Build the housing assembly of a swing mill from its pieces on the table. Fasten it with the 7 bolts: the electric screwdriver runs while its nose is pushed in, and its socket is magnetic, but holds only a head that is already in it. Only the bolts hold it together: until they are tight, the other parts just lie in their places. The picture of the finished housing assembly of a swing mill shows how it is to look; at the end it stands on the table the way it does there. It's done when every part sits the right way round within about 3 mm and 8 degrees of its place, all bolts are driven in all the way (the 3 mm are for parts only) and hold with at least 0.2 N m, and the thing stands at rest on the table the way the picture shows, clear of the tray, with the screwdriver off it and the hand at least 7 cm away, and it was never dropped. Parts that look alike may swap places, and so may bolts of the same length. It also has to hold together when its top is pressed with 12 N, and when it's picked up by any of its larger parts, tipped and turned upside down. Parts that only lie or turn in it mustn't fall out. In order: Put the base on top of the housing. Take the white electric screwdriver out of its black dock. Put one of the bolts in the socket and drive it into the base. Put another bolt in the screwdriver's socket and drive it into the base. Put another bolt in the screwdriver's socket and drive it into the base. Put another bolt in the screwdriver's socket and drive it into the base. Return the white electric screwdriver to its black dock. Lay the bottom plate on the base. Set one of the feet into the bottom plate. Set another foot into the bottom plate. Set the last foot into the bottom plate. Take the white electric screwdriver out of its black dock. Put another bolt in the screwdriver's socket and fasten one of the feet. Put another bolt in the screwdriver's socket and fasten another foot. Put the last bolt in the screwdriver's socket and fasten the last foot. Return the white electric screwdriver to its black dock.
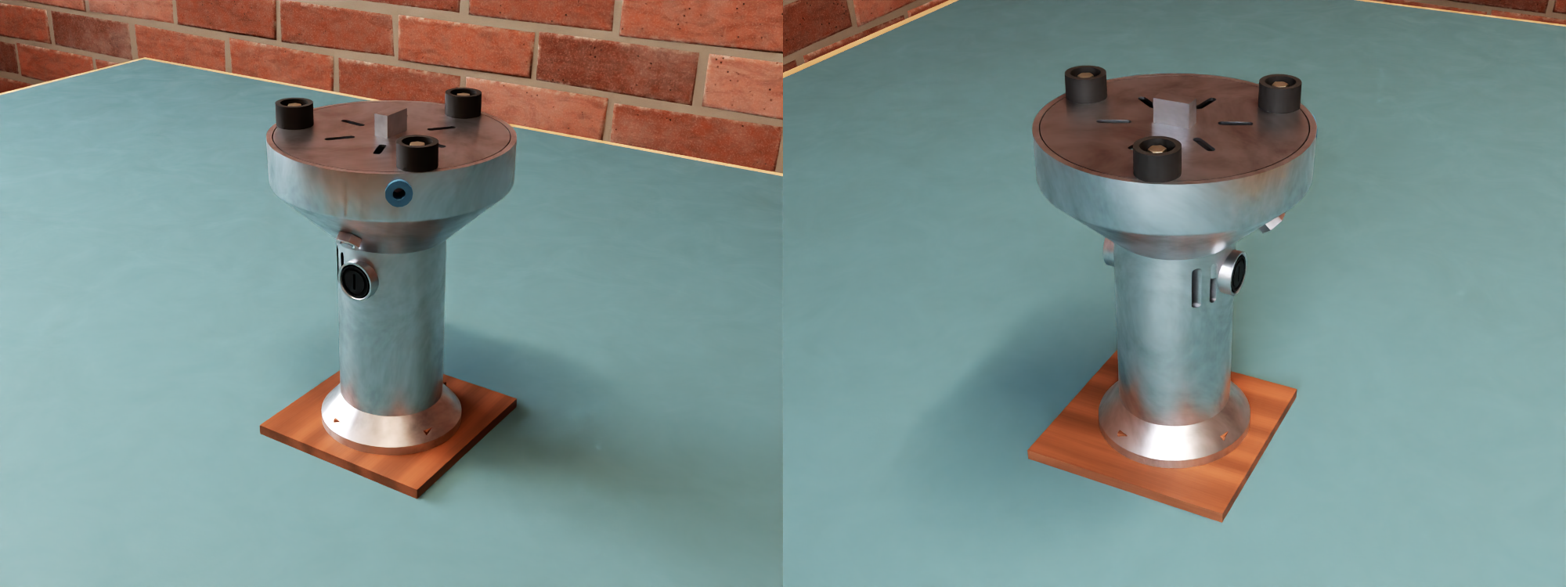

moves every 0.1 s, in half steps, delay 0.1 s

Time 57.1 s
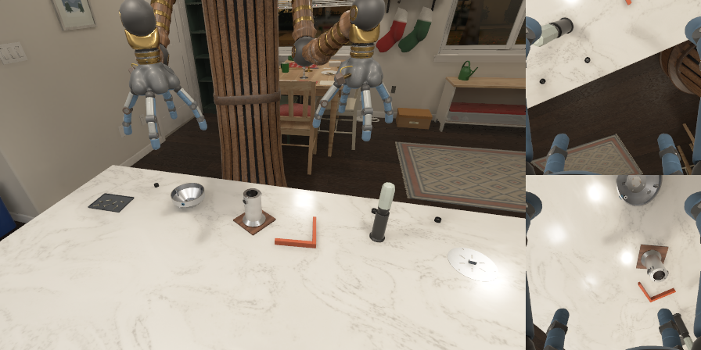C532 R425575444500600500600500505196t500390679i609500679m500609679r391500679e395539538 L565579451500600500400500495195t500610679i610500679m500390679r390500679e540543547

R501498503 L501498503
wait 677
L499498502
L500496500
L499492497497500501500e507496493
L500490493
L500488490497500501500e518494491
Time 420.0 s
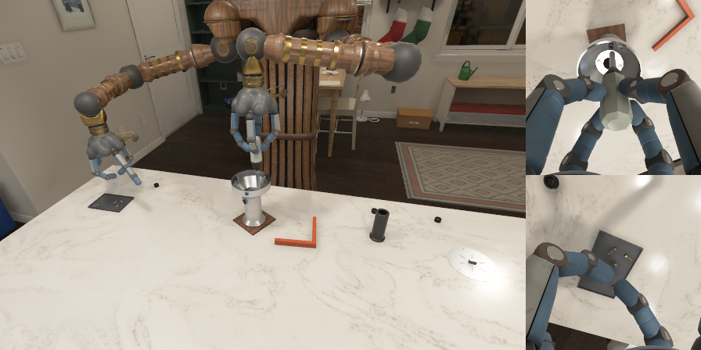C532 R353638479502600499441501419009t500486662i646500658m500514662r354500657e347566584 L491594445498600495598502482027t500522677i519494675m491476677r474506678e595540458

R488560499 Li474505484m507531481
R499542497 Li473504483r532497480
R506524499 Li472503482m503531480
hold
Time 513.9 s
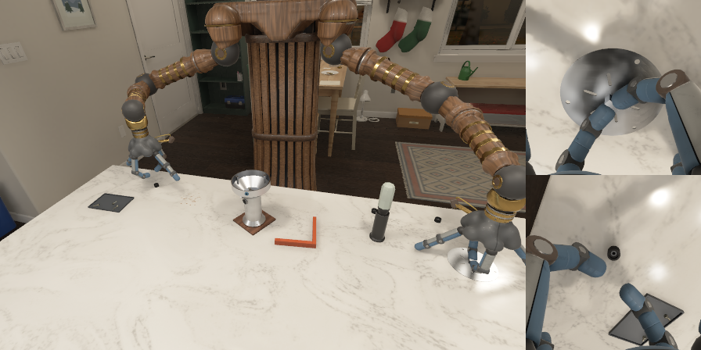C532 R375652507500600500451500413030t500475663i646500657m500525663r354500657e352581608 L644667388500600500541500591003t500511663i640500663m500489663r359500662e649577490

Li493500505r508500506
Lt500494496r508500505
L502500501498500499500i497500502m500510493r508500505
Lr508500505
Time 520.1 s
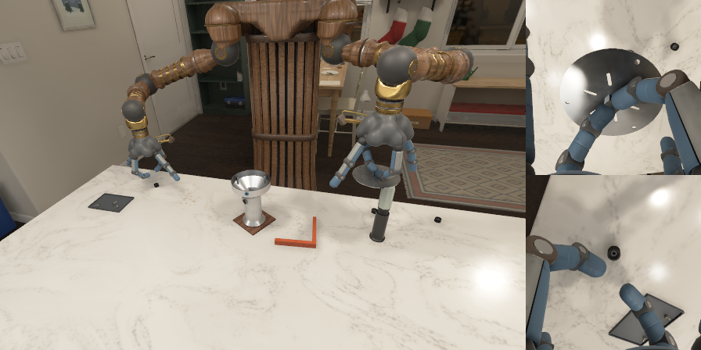C532 R375652507500600500451500413030t500475663i646500657m500525663r354500657e352581608 L570604413501600500472500596003t500511662i626500673m500489662r384500677e647549483

L404506541499486502500
L405508539500484500500e448506462
L403506535502484501500
L404508533501486503500
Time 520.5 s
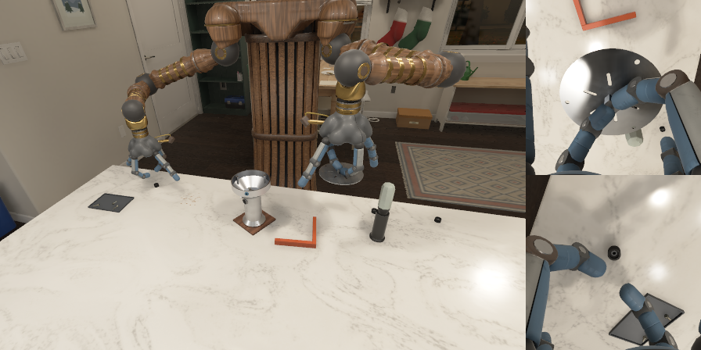C532 R375652507500600500451500413030t500475663i646500657m500525663r354500657e352581608 L549606422501600500461501592002t500511662i626500673m500489662r384500677e638550476

L407504533501486503500e439502465
Re502494494 L409504537502484501500
L406502537500484500500
L403504538499486502500
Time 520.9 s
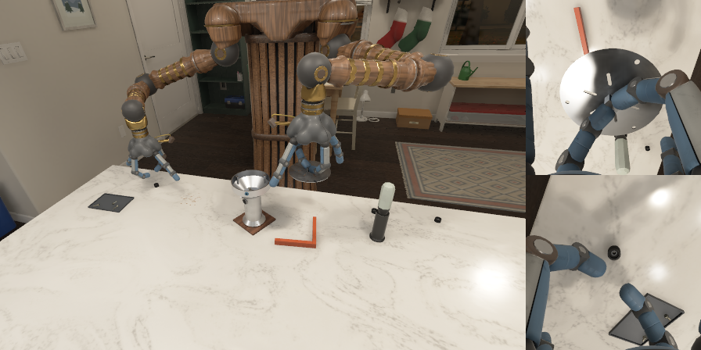C532 R375651507500600500451500413030t500475663i646500657m500525663r354500657e352581608 L527607429501600500450500586002t500511662i626500673m500489662r384500677e625550468

L403506538499486502500
L405502536499486502500
L406502534499486502500e418500475
L408504531501486503500
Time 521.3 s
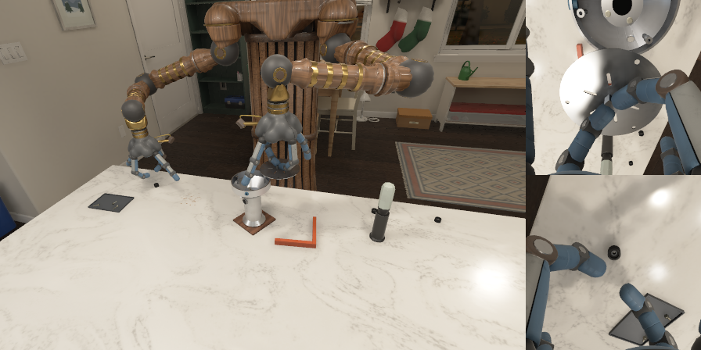C532 R375652507500600500451500413030t500475663i646500657m500525663r354500657e352581608 L506608436501600500441501580002t500511662i626500673m500489662r384500677e608552462

L415506529501486503500
L425512528499488502500e428506489
L448526520499492502500
L468538512499496502500
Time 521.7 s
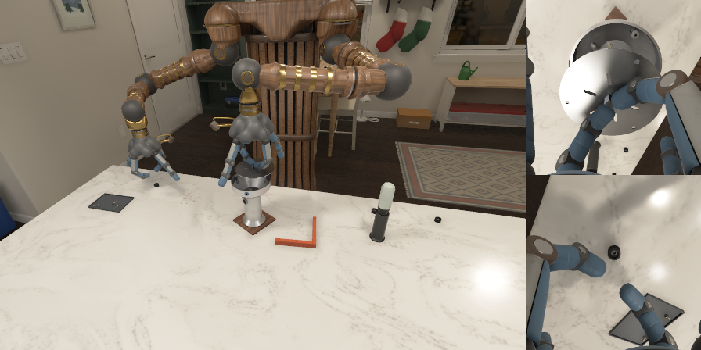C532 R375651507500600500451500413030t500475663i646500657m500525663r354500657e352581608 L487611442501600500433501574002t500511662i626500673m500489662r384500677e591552458

L487542505
L499530502
L503516502
hold
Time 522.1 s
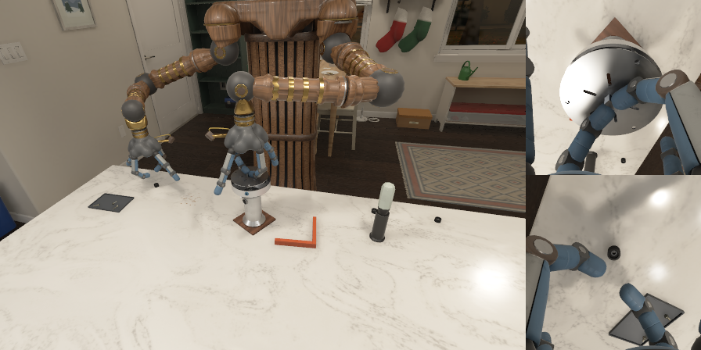C532 R375652507500600500451500413030t500475663i646500657m500525663r354500657e352580608 L484619443501600500432501573002t500511662i626500673m500489662r384500677e587557458

L502498501
hold
hold
hold
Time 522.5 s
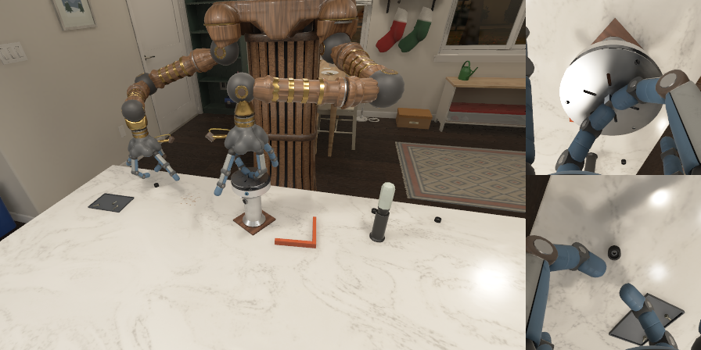C532 R375652507500600500451500413030t500475663i646500657m500525663r354500657e352580608 L484620443500600500432501573002t500511662i626500673m500489662r384500677e587557458

hold
hold
hold
R502498501
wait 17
Lm499509494
hold
hold
hold
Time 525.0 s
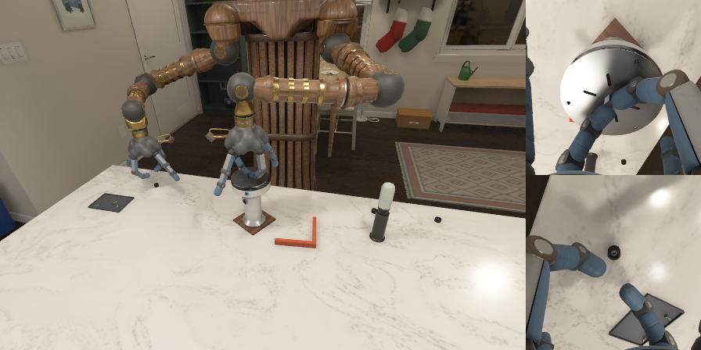C532 R375652507500600500451500413030t500475663i646500657m500525663r354500657e352580608 L484620443500600500432500573002t500511662i626500673m499489663r384500677e587557458

Lm500509493
hold
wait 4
L503502502
L505508503e500500500
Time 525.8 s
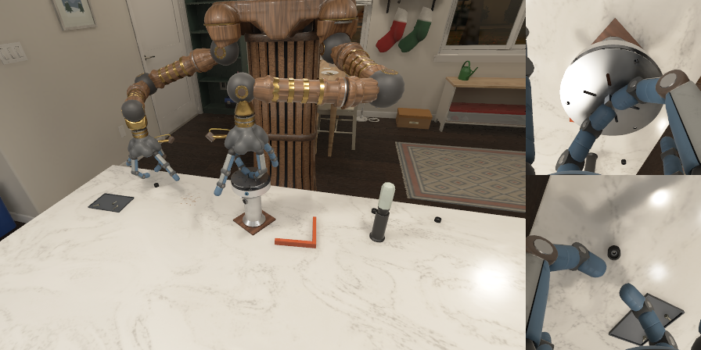C532 R375652507500600500451500413030t500475663i646500657m500525663r354500657e352580608 L484620443500600500432500573002t500511662i626500673m499489662r384500677e587557458

L506510502502500501500
L507506500
L506506502
L503506502
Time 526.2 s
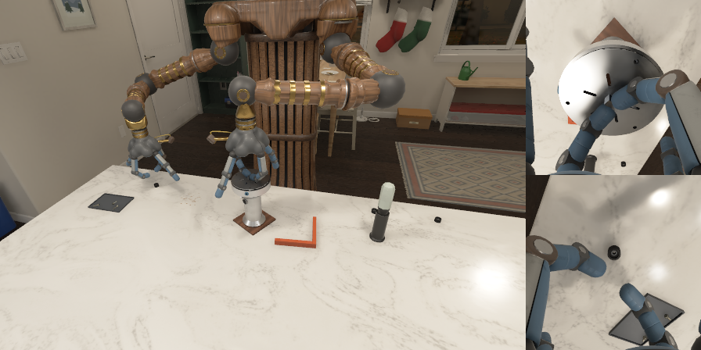C532 R375652507500600500451500413030t500475663i646500657m500525663r354500657e352580608 L485622443500600501432500573002t500511662i626500673m499489662r384500677e588558458

L503506502
L503504502
hold
Lm500509494
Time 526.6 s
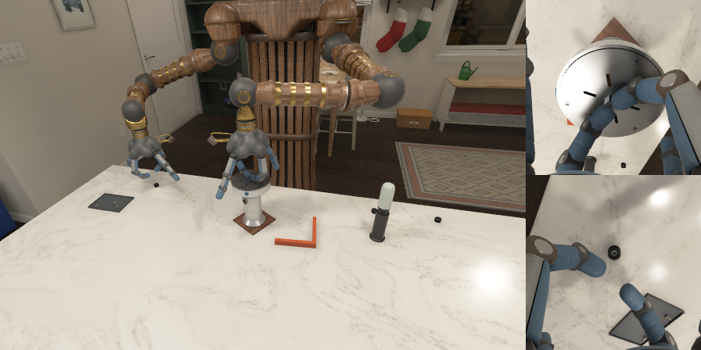C532 R375652507500600500451500413030t500475663i646500657m500525663r354500657e352580608 L485623443500600500432500573002t500511662i626500673m500489662r384500677e588559458

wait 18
Lm501509495
hold
hold
L502504501
Lm500509494
hold
hold
hold
hold
hold
hold
hold
hold
hold
hold
hold
hold
hold
hold
hold
L499504502m501509494
L498504503
hold
Lt500495497
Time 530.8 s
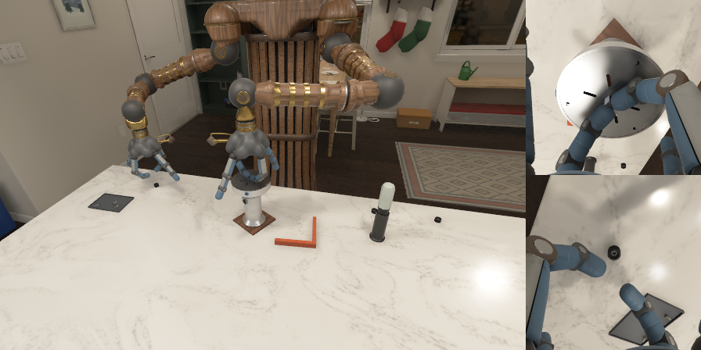C532 R375652507500600500451500413030t500475663i646500657m500525663r354500657e352580608 L484623443500600500432500573001t500510662i626500673m500489662r384500677e588559458

hold
L503502502m500509493
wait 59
L503500502
L503498502
hold
L504498505500502500500m500509494
hold
L503500502
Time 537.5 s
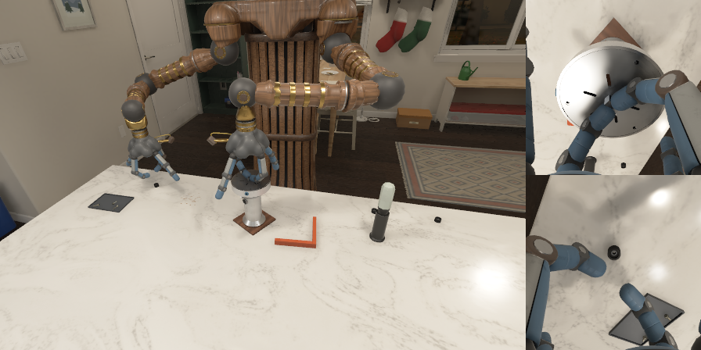C532 R375652507500600500451500413030t500475663i646500657m500525663r354500657e352580608 L485623443500600501432500574001t500510662i626500673m500489662r384500677e588559458

L502504501
L502506501
hold
hold
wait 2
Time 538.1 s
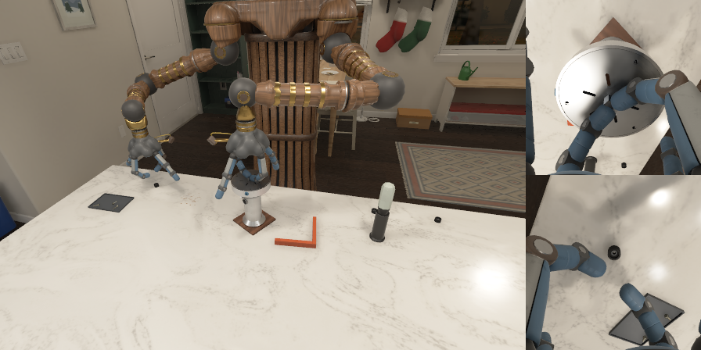C532 R375652507500600500451500413030t500475663i646500657m500525663r354500657e352580608 L485623443500600501432500574001t500510662i626500673m500489662r384500677e588559458

hold
hold
hold
hold
hold
hold
hold
hold
hold
hold
hold
Lm501509493
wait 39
Lm502509493
hold
hold
hold
hold
hold
Lm502509494
hold
hold
hold
hold
hold
hold
hold
hold
hold
hold
hold
hold
hold
hold
hold
hold
hold
hold
hold
hold
hold
hold
hold
hold
hold
hold
hold
hold
hold
hold
hold
hold
hold
L502504501m502508494
Lt500498499i501500499m501504498
Lt500501500i501500500m499500500
Li501500500m500499500
Lt500502500m500498500
Lt500503500m500497500
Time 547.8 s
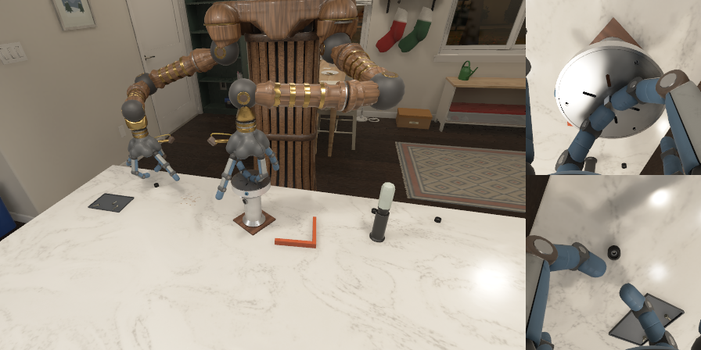C532 R375652507500600500451500413030t500475663i646500657m500525663r354500657e352580608 L485623443500600501433500574002t500511661i627500673m500489661r384500677e588559458

Lt500506501i501500499m500494501r498500499
Lt500509502i508500494m500491502r485500492
Lt500509502i511500492m500490502r483500491
Lt500508502i519500486m500491502r483500490
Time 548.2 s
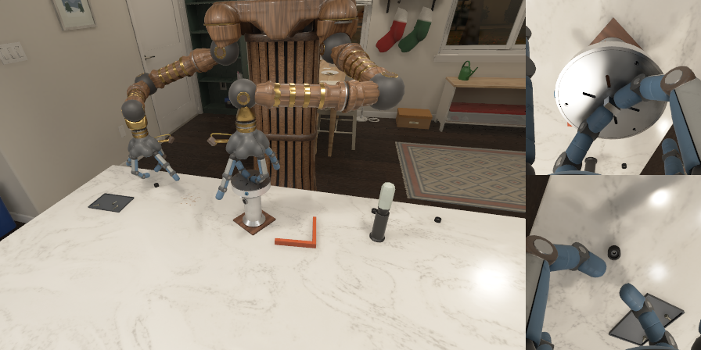C532 R375652507500600500451500413030t500475663i646500657m500525663r354500657e352580608 L485623443500600501433500574013t500517661i626500673m500484661r376500673e588560458

Li516500488m500493503r485500489
L502490501i514500488m500497502r486500489
L504476501t500497499i505500495m500505498r493500494
L512458501t500490494i499500501m500515490r503500503e504474498
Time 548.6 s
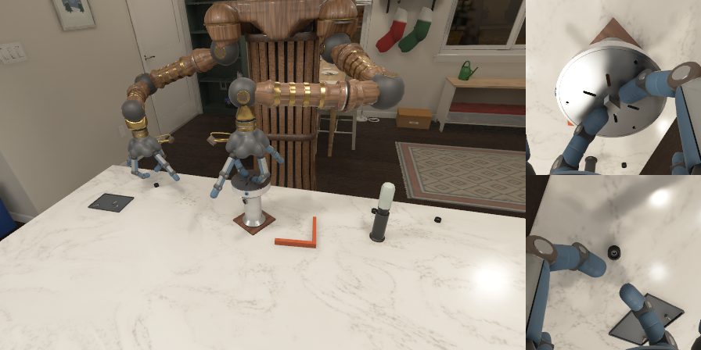C532 R375652507500600500451500413030t500475663i646500657m500525663r354500657e352580608 L485622443500600501433500574026t500523663i643500660m500477663r358500660e588559458

L525444503t500485490i492500506m500522484r508500506
L552450499t500490493i492500506m500515489r508500506
L582468498t500506506i505500496m500490509r493500494
L601482495t500509508e585494518
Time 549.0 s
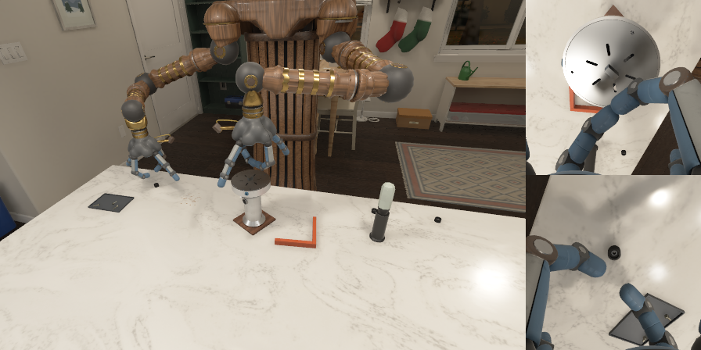C532 R374652507500600500451500413030t500475663i646500657m500525663r354500657e352580608 L492612443500600500433500574000t500511655i636500665m500494652r365500666e593554459

L607494493
L605500495
L603502498e585504532
L606500498
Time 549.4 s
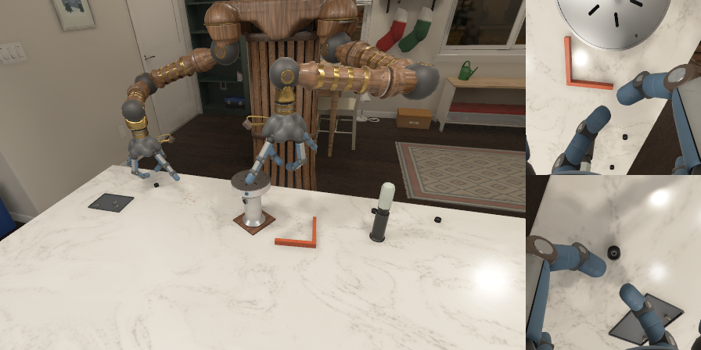C532 R375652507500600500451500413030t500475663i646500657m500525663r354500657e352580608 L515611442499600500433499574018t500519663i645500659m500481663r354500658e614555464

L609498497t500501500m500499500
L612500497t500503500m500496500e585500546
L610502499t500503500
L609498497
